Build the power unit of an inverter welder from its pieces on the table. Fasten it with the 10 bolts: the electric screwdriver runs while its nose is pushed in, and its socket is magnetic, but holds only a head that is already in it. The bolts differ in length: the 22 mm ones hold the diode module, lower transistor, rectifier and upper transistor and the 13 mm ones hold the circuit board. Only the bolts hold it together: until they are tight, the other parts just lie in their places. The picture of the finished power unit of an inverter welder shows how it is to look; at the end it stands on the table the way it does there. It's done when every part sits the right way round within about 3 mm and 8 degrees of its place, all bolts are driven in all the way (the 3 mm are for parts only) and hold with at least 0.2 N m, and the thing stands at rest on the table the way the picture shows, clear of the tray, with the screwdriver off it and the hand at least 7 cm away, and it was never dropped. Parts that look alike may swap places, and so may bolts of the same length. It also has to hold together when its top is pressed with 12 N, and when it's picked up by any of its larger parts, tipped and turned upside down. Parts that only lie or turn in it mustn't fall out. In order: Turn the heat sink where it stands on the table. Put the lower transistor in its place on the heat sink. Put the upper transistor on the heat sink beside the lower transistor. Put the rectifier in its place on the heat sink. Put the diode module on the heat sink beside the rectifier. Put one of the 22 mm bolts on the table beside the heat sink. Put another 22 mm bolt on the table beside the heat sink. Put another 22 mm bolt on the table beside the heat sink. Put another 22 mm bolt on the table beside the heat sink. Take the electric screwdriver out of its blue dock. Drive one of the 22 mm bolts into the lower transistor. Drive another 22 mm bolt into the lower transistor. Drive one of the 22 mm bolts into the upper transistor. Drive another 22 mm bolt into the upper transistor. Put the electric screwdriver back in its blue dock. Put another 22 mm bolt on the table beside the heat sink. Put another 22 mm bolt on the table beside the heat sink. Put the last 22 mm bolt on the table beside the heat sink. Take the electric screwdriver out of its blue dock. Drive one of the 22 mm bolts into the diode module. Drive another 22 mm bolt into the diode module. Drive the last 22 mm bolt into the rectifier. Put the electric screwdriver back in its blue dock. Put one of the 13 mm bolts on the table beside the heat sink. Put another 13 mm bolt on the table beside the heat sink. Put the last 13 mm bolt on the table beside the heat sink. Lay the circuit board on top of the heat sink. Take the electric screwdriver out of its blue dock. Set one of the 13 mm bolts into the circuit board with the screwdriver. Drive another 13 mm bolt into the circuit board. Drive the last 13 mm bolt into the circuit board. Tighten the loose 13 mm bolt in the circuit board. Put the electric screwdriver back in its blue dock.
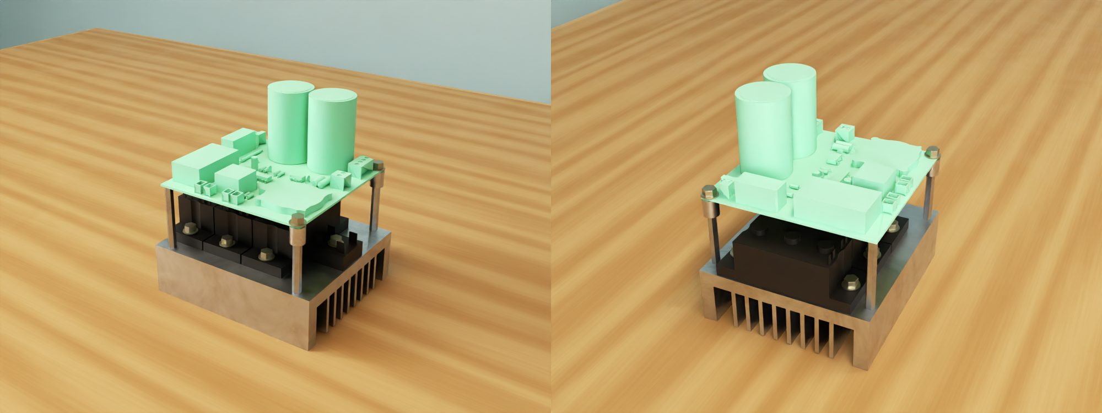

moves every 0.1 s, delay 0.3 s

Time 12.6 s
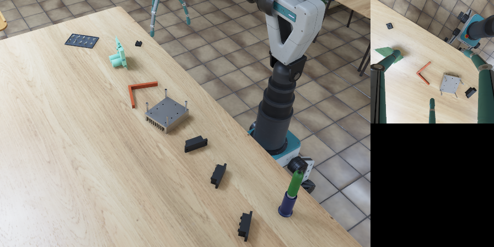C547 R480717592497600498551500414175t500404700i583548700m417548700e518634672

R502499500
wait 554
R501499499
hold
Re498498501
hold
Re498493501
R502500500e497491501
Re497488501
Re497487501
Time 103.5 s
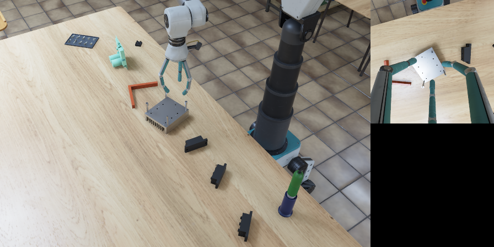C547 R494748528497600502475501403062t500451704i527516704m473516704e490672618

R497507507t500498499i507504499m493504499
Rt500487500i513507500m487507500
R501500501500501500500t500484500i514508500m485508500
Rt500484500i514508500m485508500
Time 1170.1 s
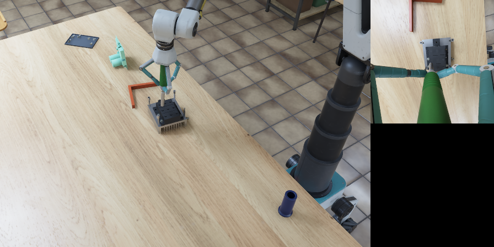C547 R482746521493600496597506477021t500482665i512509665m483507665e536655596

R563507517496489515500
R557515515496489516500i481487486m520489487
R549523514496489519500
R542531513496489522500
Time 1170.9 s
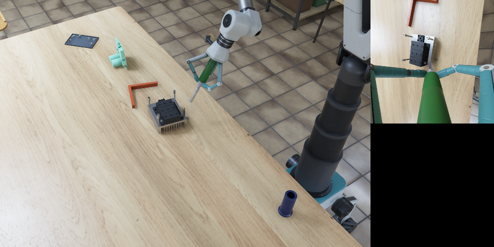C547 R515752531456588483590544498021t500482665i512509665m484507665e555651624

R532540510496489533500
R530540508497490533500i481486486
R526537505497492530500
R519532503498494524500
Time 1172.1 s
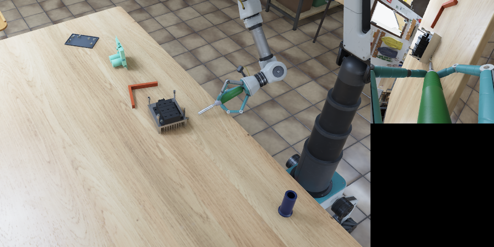C547 R530778536414536463535593509021t500482665i513509665m484507665e564687613

Ri482485486
hold
Ri482486487
hold
hold
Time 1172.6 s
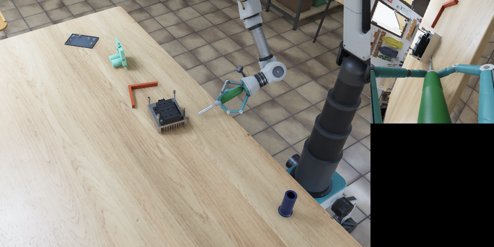C547 R530778536414535463535593509021t500482665i513508665m485508665e564687613

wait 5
Ri482485486m520490487
hold
Ri482486487
hold
hold
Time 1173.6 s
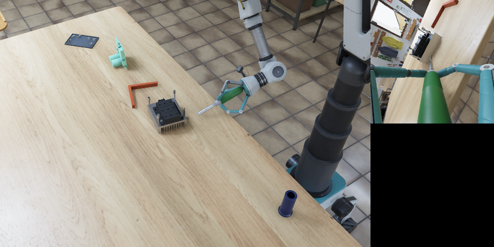C547 R530778536414535463535593509021t500482665i513508665m485508665e564687613

hold
hold
hold
hold
hold
hold
hold
hold
hold
hold
hold
hold
hold
hold
hold
hold
hold
hold
hold
hold
Rm519489486
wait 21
Rt500518489
hold
hold
hold
hold
hold
hold
hold
hold
hold
Ri481487488
Rm519488486
hold
hold
hold
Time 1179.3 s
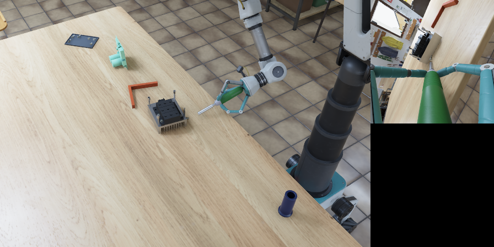C547 R530778536414535463535593509021t500482665i514508665m486508665e564687613

hold
hold
hold
hold
hold
hold
hold
hold
hold
hold
hold
hold
hold
hold
hold
Ri482487488
hold
hold
hold
hold
hold
hold
hold
Rm519488485
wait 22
R501499499
R498500496500501500500
R495501492
R492501489500501501500
R490501488500501501500
R490502488
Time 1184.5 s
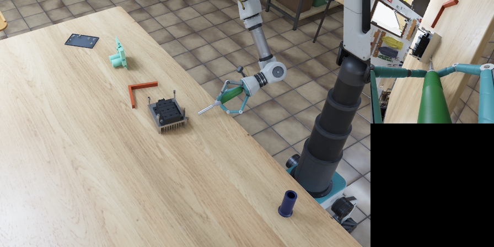C547 R530778535414535463535593509021t500482665i514508665m486508665e564688613

R491502489500501500500
R492502491500501500500
R492501493e496501494
R492501495
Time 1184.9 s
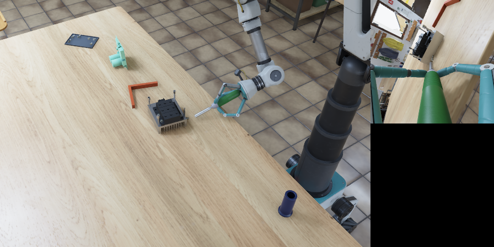C547 R526779532413534464534594508021t500482665i514508665m486508665e564690610

R493501496m520488485
R494501497
R495501498
R497500500
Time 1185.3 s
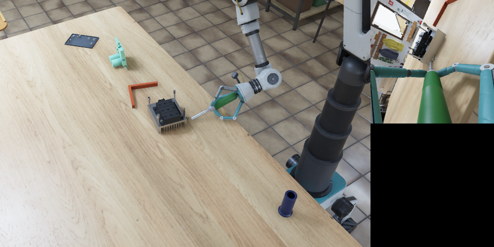C547 R523780529413534465533594508021t500482665i514508665m486508665e563691608

R499499502
R501498503
R501498504
R502498503i482487489
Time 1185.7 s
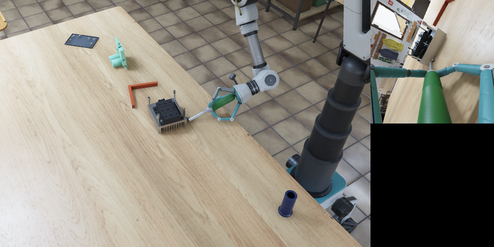C547 R521781529413534465533594508021t500482665i514508665m486508665e562691607

R502499503
R502499503
R502498504
R501498504
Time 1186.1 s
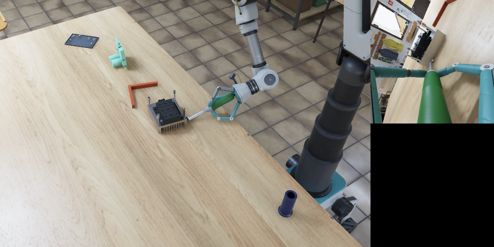C547 R520781530413534465533594508021t500482665i514508665m486508665e562690608

R502498504
R502498503
R502498504
R501498503
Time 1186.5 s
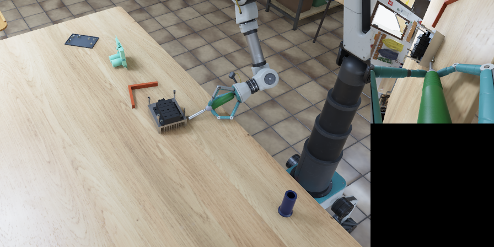C547 R520781531413534465533594508021t500482665i514508665m486508665e562690609

R501498503
R500498503
R500498503
R500499504
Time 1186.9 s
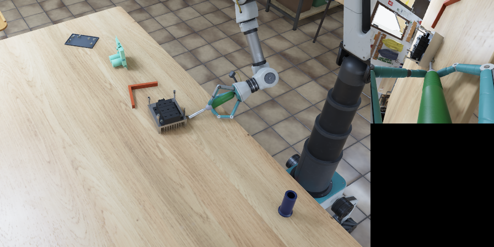C547 R521781532413534465533594508021t500482665i514508665m486508665e563689609

hold
R501498503
R501498503
R501498503
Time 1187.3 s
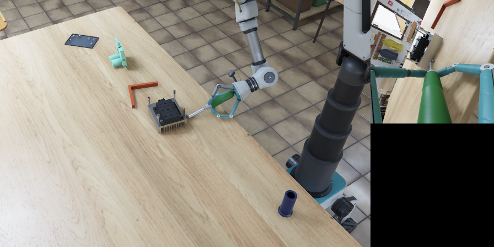C547 R520781533413534465533594508021t500482665i514508665m486508665e563689610

R500498503
R500498503
R500498503
R501498503
